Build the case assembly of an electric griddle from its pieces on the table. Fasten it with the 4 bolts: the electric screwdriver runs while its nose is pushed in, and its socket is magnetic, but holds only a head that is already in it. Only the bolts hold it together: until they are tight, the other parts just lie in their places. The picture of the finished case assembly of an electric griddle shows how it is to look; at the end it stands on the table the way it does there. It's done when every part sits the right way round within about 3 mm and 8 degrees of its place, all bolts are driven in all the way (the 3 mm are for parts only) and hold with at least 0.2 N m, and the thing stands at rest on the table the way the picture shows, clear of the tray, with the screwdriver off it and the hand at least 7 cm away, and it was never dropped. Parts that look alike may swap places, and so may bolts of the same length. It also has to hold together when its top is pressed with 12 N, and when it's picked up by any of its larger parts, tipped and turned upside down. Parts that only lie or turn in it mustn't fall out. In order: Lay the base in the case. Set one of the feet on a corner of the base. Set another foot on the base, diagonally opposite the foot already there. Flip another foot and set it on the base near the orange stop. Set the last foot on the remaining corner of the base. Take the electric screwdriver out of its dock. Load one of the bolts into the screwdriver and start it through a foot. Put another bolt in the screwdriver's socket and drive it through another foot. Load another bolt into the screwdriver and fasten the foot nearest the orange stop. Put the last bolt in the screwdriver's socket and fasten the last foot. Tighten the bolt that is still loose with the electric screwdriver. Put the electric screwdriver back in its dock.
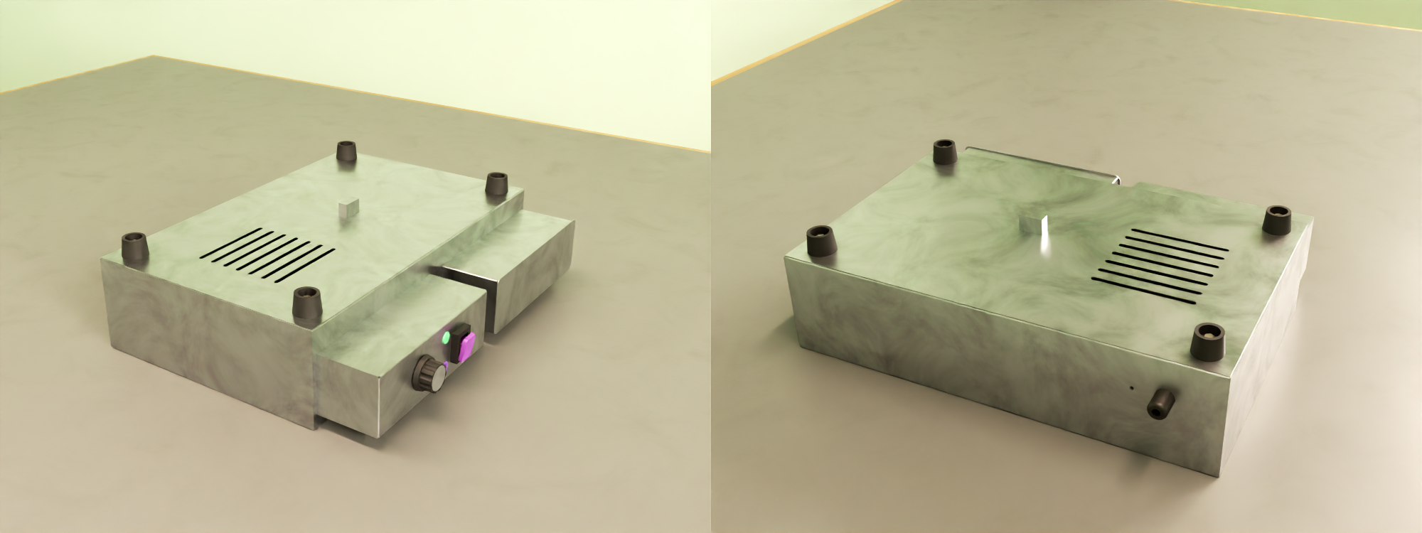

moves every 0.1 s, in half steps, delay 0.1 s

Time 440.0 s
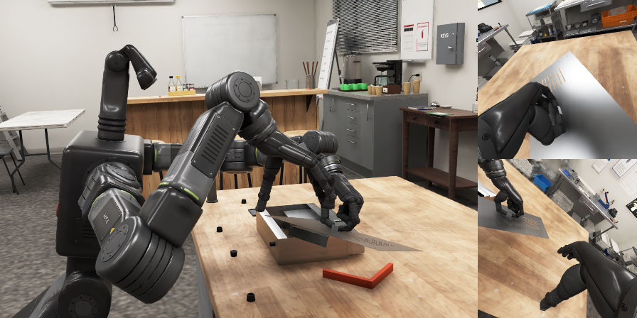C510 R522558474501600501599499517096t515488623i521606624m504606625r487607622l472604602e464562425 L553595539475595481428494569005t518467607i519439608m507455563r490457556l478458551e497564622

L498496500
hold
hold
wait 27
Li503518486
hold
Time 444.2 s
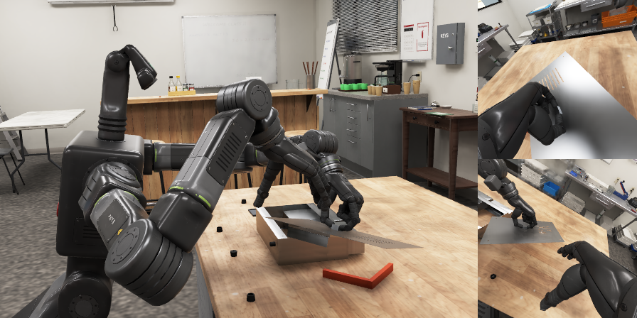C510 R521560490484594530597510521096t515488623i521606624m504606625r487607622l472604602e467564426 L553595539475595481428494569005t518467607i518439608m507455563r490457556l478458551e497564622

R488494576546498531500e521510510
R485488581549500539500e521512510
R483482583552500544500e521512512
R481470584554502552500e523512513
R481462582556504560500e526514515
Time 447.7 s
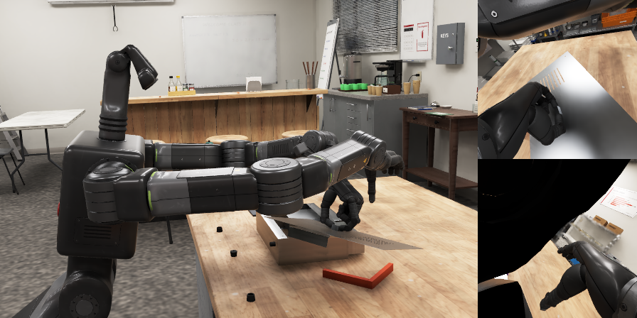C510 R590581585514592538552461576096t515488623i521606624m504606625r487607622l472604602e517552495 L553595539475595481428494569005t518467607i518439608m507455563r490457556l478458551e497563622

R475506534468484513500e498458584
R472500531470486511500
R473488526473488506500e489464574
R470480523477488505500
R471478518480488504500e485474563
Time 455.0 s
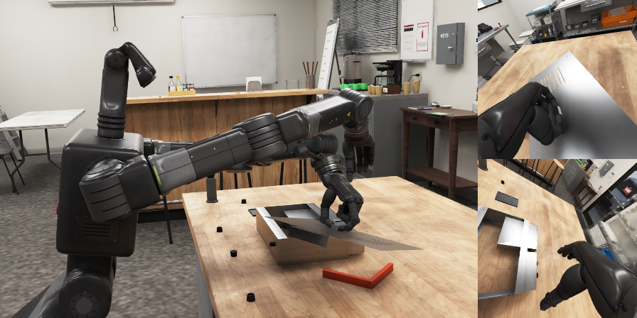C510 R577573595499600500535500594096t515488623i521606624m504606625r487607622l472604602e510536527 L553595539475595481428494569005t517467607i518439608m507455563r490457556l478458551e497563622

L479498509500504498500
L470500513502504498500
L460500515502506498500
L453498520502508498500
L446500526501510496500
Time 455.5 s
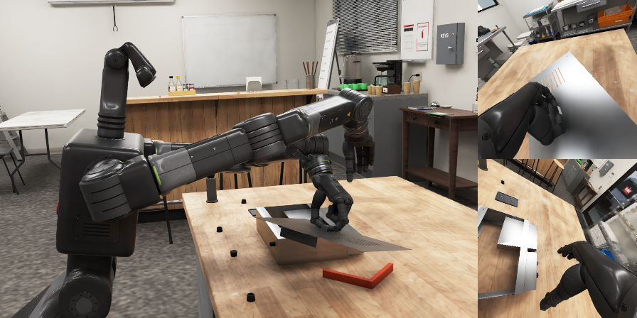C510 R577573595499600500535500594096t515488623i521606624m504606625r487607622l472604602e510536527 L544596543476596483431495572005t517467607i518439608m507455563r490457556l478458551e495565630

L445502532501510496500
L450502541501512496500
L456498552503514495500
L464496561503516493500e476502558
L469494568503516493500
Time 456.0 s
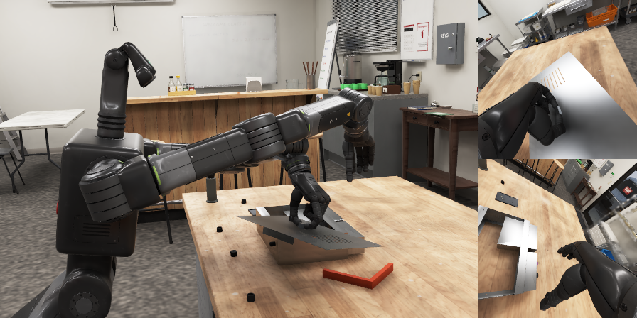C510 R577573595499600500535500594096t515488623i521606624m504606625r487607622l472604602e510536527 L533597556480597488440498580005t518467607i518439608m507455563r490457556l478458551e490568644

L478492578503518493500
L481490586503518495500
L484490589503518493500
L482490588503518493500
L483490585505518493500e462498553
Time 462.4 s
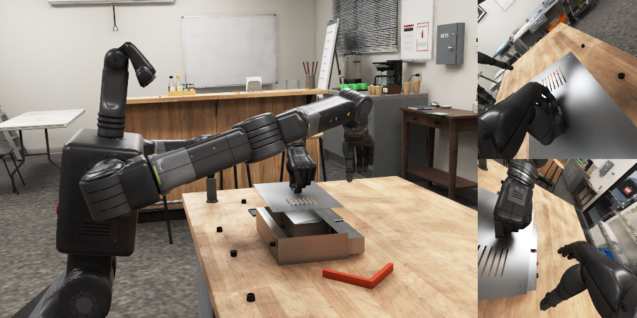C510 R577573595500600500535500594096t515488623i521606624m504606625r487607622l472604602e510536527 L540595627497600500479499598005t518467607i518439608m507455563r490457556l478458551e471567672

hold
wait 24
Lt501482490
hold
hold
Lt502482490
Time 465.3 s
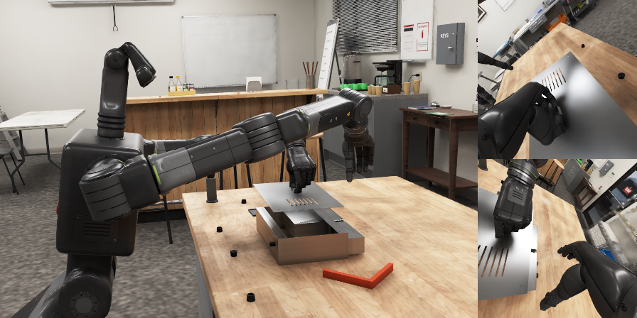C510 R577573595500600500535500594096t515488623i521606624m504606625r487607622l472604602e510536527 L540595627497600500479499598005t517467607i518439608m507455563r490457556l478458551e471567672

hold
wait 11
L498496498
L498500498
L496506499500498500500
L493516497
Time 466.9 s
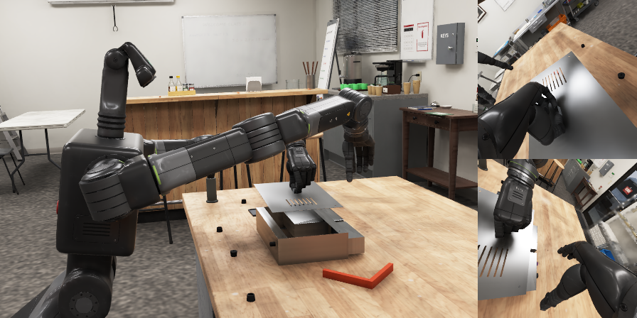C510 R577573595500600500535500594096t515488623i521606624m504606625r487607622l472604602e510536527 L540596627496600500479499598005t517467607i518439608m507455563r490457556l478458551e470567672

L491522496498496498500
L491528496
L493530497
L496532499500498500500e495510503
L498534498
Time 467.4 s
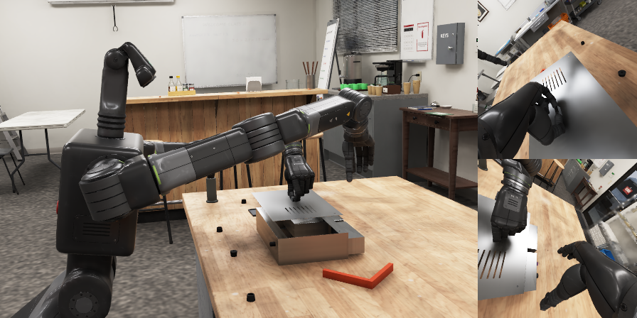C510 R577573595500600500535500594096t515488623i521606624m504606625r487607622l472604602e510536527 L539604627497600499477501597005t517467607i518439608m507455563r490457556l478458551e467571674

L498532498
L499528496
L500520498
L500510498
L498502498
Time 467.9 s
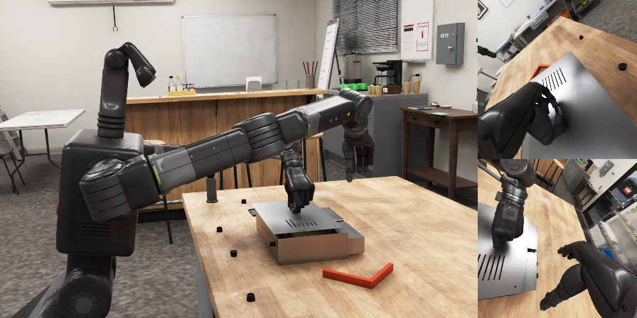C510 R577573595500600500535500594096t515488623i521606624m504606625r487607622l472604602e510536527 L539611627497600499476501597005t517467607i518439608m507455563r490457556l478458551e467574674

L498498498
hold
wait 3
Lt503482490
hold
hold
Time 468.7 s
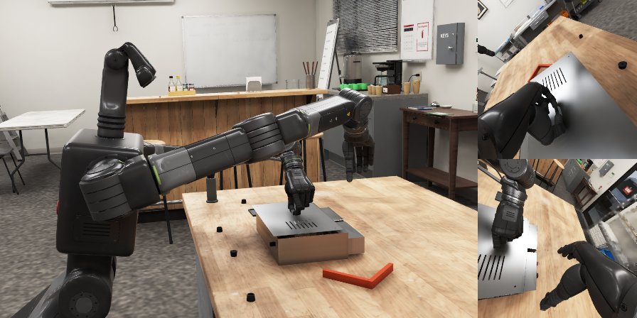C510 R577573595500600500535500594096t515488623i521606624m504606625r487607622l472604602e510536527 L539612627497600499476501597005t517467607i518439608m507455563r490457556l478458551e466574674

hold
hold
hold
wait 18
Lt501482489
hold
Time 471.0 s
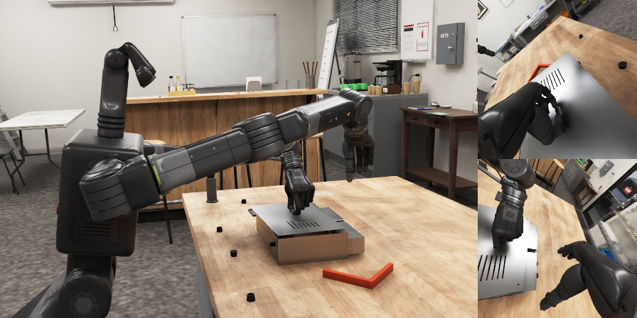C510 R577573595500600500535500594096t515488623i521606624m504606625r487607622l472604602e510536527 L539612627497600499476501597005t518467607i518439608m507455563r490457556l478458551e466574674

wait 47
Lt502481489
hold
hold
hold
hold
hold
hold
hold
hold
hold
hold
hold
hold
hold
hold
hold
hold
hold
hold
Li504518488
hold
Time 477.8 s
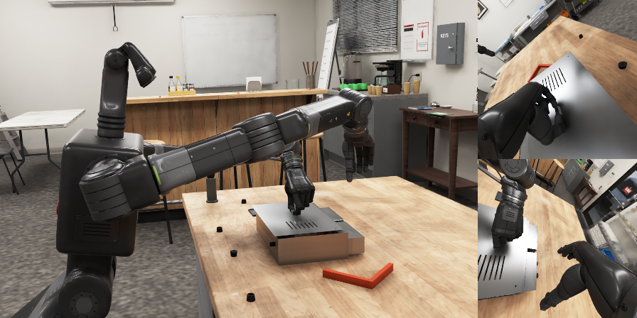C510 R577573595500600500535500594096t515488623i521606624m504606625r487607622l472604602e510536527 L539612627497600499476501597005t517467607i518439608m507455563r490457556l478458551e466574674

hold
hold
hold
hold
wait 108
L502496498500502500500
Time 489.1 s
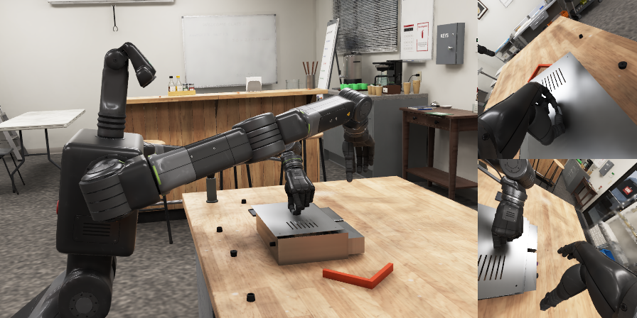C510 R577573595500600500535500594096t515488623i521606624m504606625r487607622l472604602e510536527 L539612627497600499476501597005t517467607i518439608m507455563r490457556l478458551e466574674

L508498498500504500500
L510498498500504500500
L510500498500504502500
L506502499
L502504498500502500500
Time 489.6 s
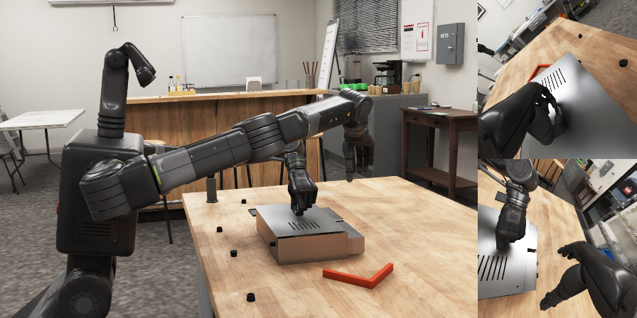C510 R577573595500600500535500594096t515488623i521606624m504606625r487607622l472604602e510536527 L541613627496600498479501598005t517467607i518439608m507455563r490457556l478458551e469574671

L500504498
L500502498
L500500498
L498502498i503516491
Lt501490495i501507496m500501503r500501502l501501502
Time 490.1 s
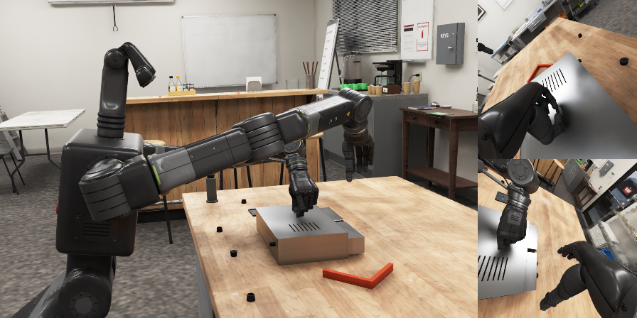C510 R577573595500600500535500594096t515488623i521606624m504606625r487607622l472604602e510536527 L542613628497600498479501598000t518460603i520450601m507455563r490457556l478458551e469574671

Lt499509503i497486506m500501506r500501505l501502505
L499508496t497522505i496477506m500502508r500503508l500501506
L497506497t498523505i497479506m500500504r500502507l500501506
L498502498t499519504i497480504m499500506r500501505l500501504
L498488498t501508501i499492501
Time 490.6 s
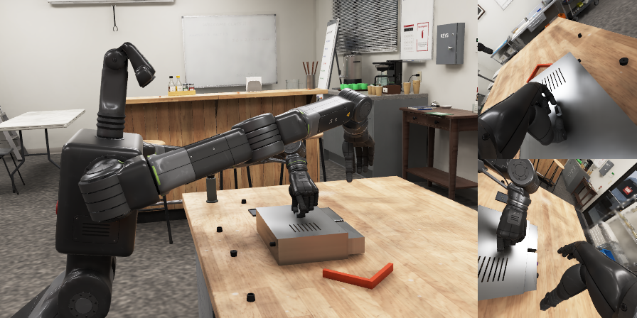C510 R577573595499600500535500594096t515488623i521606624m504606625r487607622l472604602e510537527 L542614627496600498480501598025t516481607i516425608m506457571r490460565l479461559e470575671

L497476497t501502500i500499500m500500503
L495476497t500499499
L498478498
L498486498
L500492498
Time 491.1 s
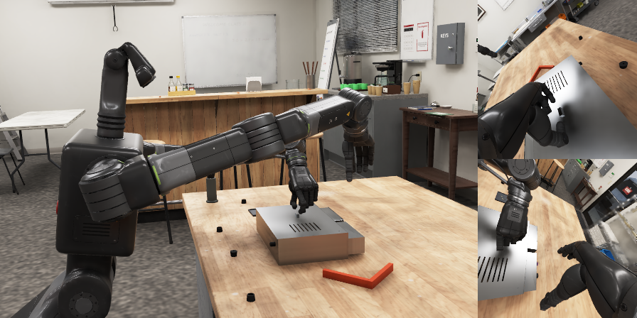C510 R577573595500600500535500594096t515488623i521606624m504606625r487607622l472604602e510536527 L541609627496600498480501598027t516482606i516424608m506457574r490460566l478461559e470573671

hold
L498496498
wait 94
L496498499t500496500i500505500
L491500504502502498500
L482502510503504495500t501496500i501505500
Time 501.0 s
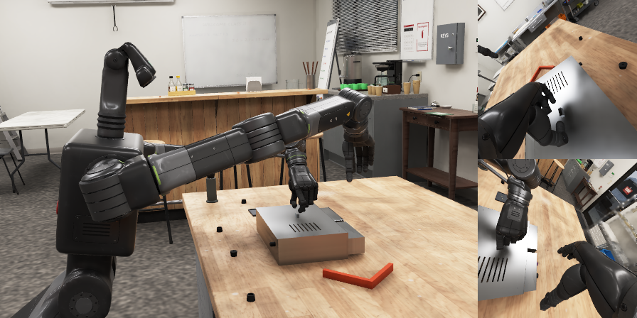C510 R577573595500600500535500594096t515488623i521606624m504606625r487607622l472604602e510536527 L540610628497600499481500598021t516479606i517429608m506457574r490460566l478461559e469573672

L476506513505506495500
L478510511505506495500
L487516505t500499500
L498518500
L504512499t500501500i500501500
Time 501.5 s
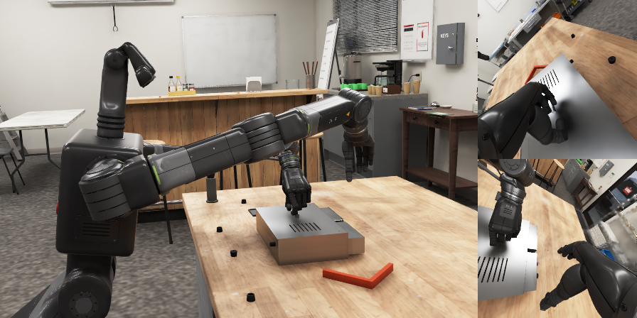C510 R577573595500600500535500594096t515488623i521606624m504606625r487607622l472604602e510536527 L538613630500600502484498599018t517477606i517430608m506457574r490460566l478461559e465575674

L506506499t500499500i499500500
L506500499
L506498499
hold
L504496499
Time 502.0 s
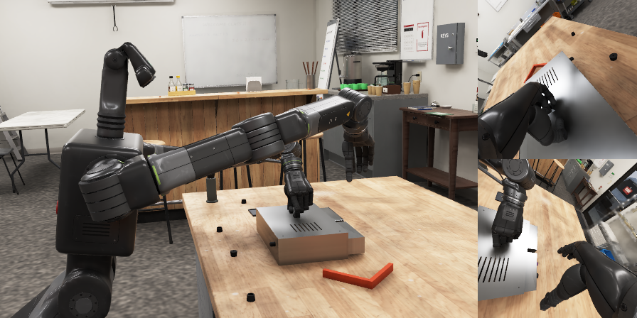C510 R577573595500600500535500594096t515488623i521606624m504606625r487607622l472604602e510536527 L539614631500600501484499599017t517476606i517431608m506457574r490460566l478461559e466575673

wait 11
Li500500499
hold
hold
hold
Li499500500
hold
hold
Li499500501
hold
hold
hold
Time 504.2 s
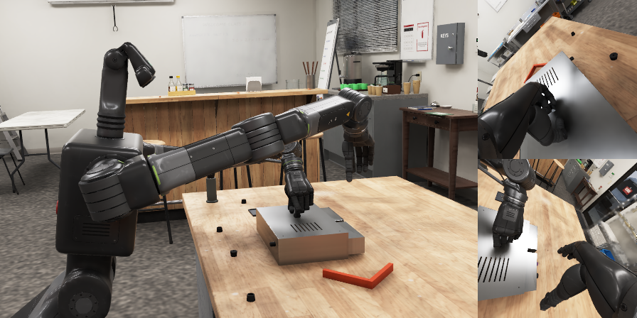C510 R577573595500600500535500594096t515488623i521606624m504606625r487607622l472604602e510537527 L539614631500600502484498599017t517475606i517431608m506457574r490460566l478461559e467575673

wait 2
L498496498
L496494499
L496488499i500499499e498490502
L495480497
L497476497i500500499
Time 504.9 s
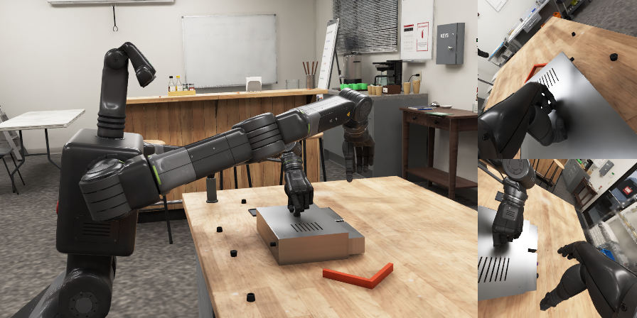C510 R577573595500600500535500594096t515488623i521606624m504606625r487607622l472604602e510536527 L539612631500600502483499599017t517475606i517430607m506457574r490460566l478461559e466574674

L497478497i500501500
L498482498
hold
hold
hold
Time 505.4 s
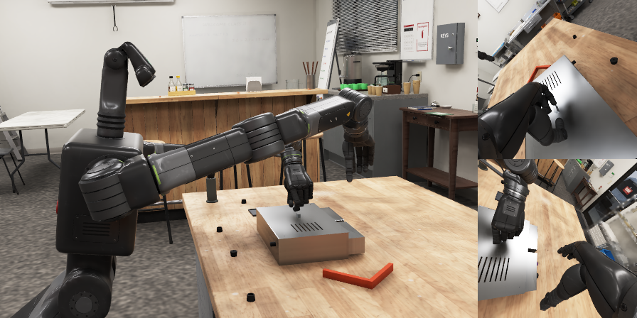C510 R577573595500600500535500594096t515488623i521606624m504606625r487607622l472604602e510536527 L539609631500600502483498599017t517475606i517431607m506457574r490460566l478461559e467573674

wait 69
L495496497
L489492496
L479488496t499505500i499495500
L467484497500502500500t498510503i498489503
L455484499500504500500t498514510i498485511
L444488498500506500500t499514515i499487517
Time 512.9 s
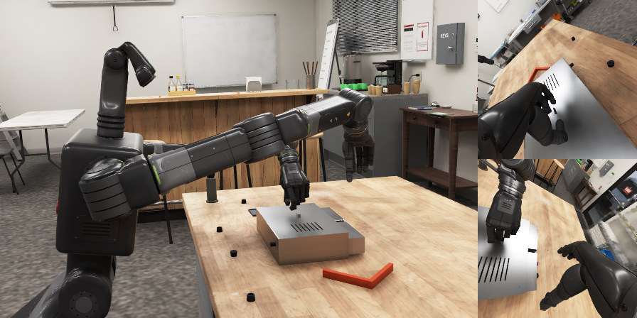C510 R577573595499600500535500594096t515488623i521606624m504606625r487607622l472604602e510536527 L534607630500600502484498599028t515483609i516423610m506457574r490460566l478461559e462572677

L438492499500508500500t501516513i500485512
L436494497498508500500t503518507i501487505
L436494499498508500500t501515502i500485500e458494525
L434496498498510500500
L440498498500510500500t498505499i500495499
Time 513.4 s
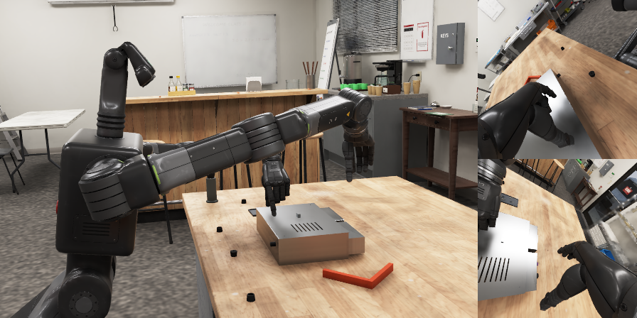C510 R577573595499600500535500594096t515488623i521606624m504606625r487607622l472604602e510536527 L517606631501600501492499600069t516510624i515396624m506457574r490460566l478461559e451572684

L450500496
L467502497500504502500
L483504497
L493506497
L500510498
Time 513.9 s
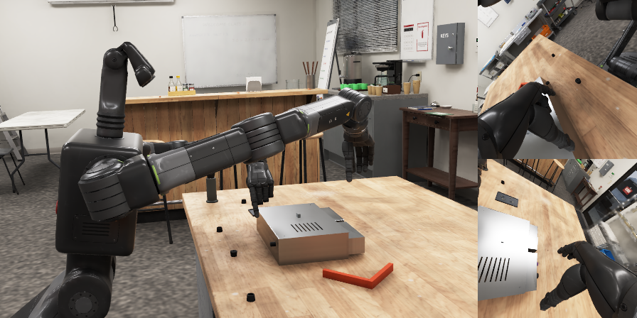C510 R577573595500600500535500594096t515488623i521606624m504606625r487607622l472604602e510537527 L510607630500600501496499600072t515512623i515394624m506457574r490460566l478461559e446572686

L500512500
L500516500
L500514500
L500510500
L500504498
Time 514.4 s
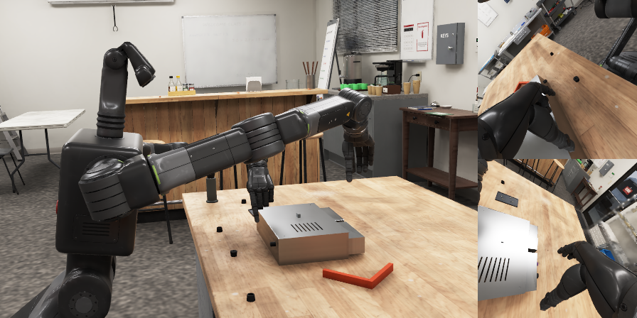C510 R577573595500600500535500594096t515488623i521606624m504606625r487607622l472604602e510536527 L510611631500600501496499600072t515512623i515394624m506457574r490460566l478461559e445573686

L500502498
hold
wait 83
L500498498
L502498500
L502496502
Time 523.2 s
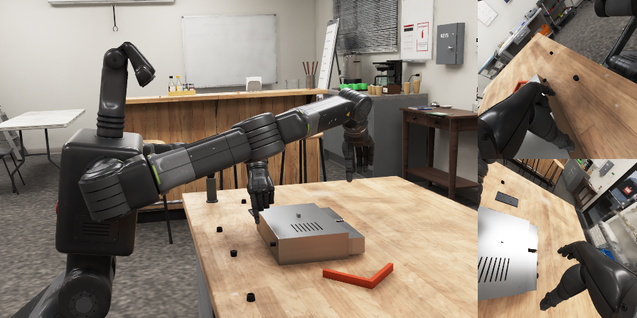C510 R577573595500600500535500594096t515488623i521606624m504606625r487607622l472604602e510536527 L510611631500600501496499600072t515512623i515394624m506457574r490460566l478461559e445573686

L502496502
L500496502
L500498502
L500498502
L500498502
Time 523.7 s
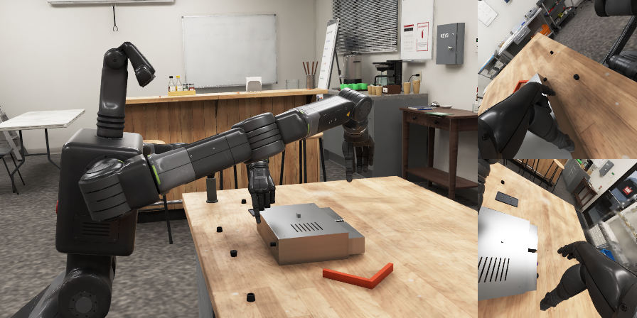C510 R577573595500600500535500594096t515488623i521606624m504606625r487607622l472604602e510536527 L511611632500600501496499600072t515512623i515394624m506457574r490460566l478461559e446573686

L498498500
L496496499
L493496497
L493496495
hold
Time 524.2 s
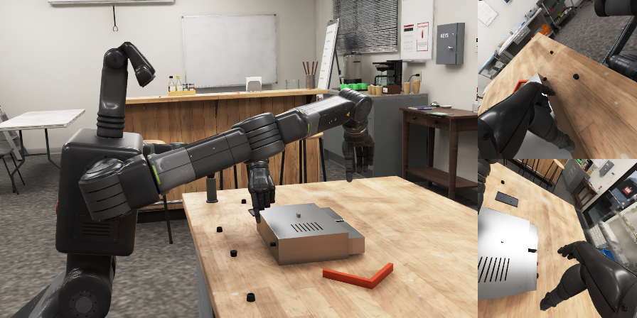C510 R577573595500600500535500594096t515488623i521606624m504606625r487607622l472604602e510536527 L511611632500600501496499600072t515512623i515394624m506457574r490460566l478461559e445573686

L495498497
hold
hold
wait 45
L500498500
L500498502
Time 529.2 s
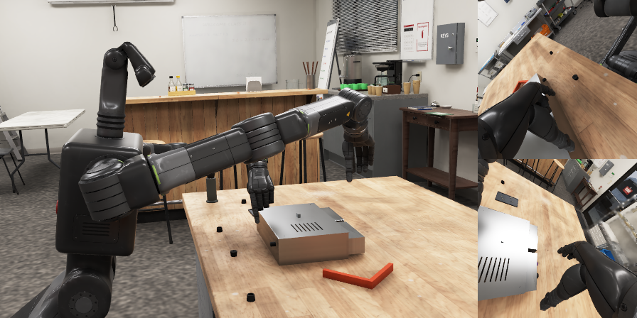C510 R577573595500600500535500594096t515488623i521606624m504606625r487607622l472604602e510536527 L510611632500600501496499600072t515512623i515394624m506457574r490460566l478461559e445573686

L502496502
L500496502
L500498502
L500498502
L502498502
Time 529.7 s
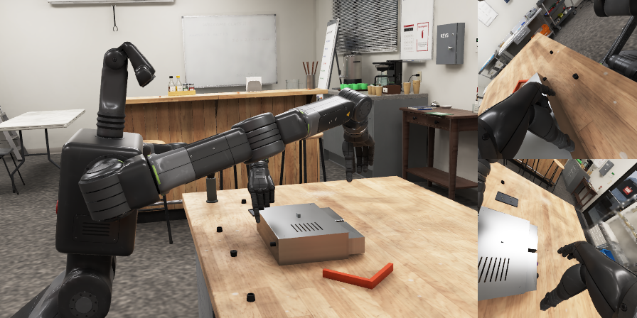C510 R577573595500600500535500594096t515488623i521606624m504606625r487607622l472604602e510536527 L511611633500600501496499600072t515512623i515394624m506457574r490460566l478461559e445573686

hold
L500498500
L500498500
L502498502
L502498502
L502496502
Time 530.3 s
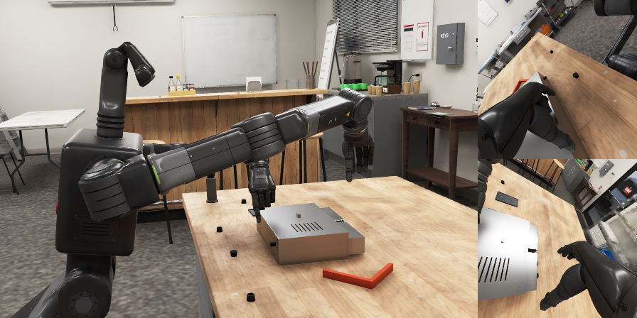C510 R577573595500600500535500594096t515488623i521606624m504606625r487607622l472604602e510536527 L512611634500600501495499600071t517512623i515394624m506457574r490460566l478461559e445573686

L500498498
L497498497
hold
Lt498500500
Lt498500500
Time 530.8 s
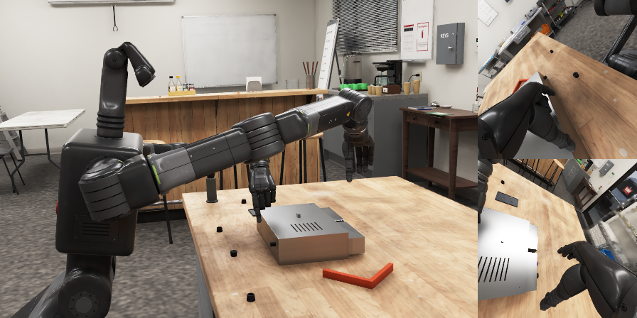C510 R577573595500600500535500594096t515488623i521606624m504606625r487607622l472604602e510537527 L512611634500600501495499600072t516512623i515394624m506457574r490460566l478461559e445573686

hold
Lt498500500
hold
Lt497500500
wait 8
Lt497499500
hold
Lt496499500
hold
hold
hold
Lt500501500
hold
Lt501500500
hold
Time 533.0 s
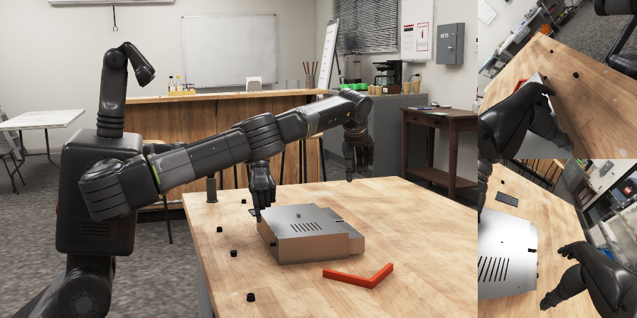C510 R577573595500600500535500594096t515488623i521606624m504606625r487607622l472604602e510537527 L512611634500600501496499600072t516512623i515394624m506457574r490460566l478461559e445573686

hold
hold
hold
hold
hold
hold
hold
Lt501500500
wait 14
L500496498
hold
L500498500
L500498500
hold
Lt499500500
hold
hold
hold
hold
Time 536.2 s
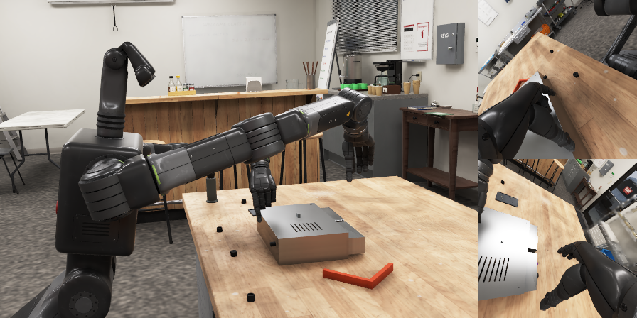C510 R577573595500600500535500594096t515488623i521606624m504606625r487607622l472604602e510536527 L512611634500600501495499600072t515512623i515394624m506457574r490460566l478461559e445573686

Lt499500500
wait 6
Lt498500499
hold
hold
hold
Lt499499501
Lt499498501
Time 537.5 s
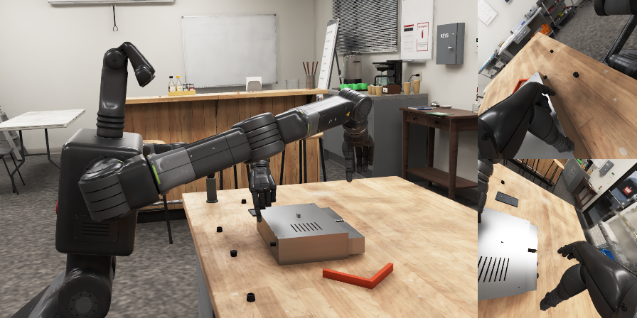C510 R577573595500600500535500594096t515488623i521606624m504606625r487607622l472604602e510537527 L512611634500600501495499600072t514513622i515394624m506457574r490460566l478461559e445573686

Lt500499501
hold
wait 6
Lt500499500
hold
hold
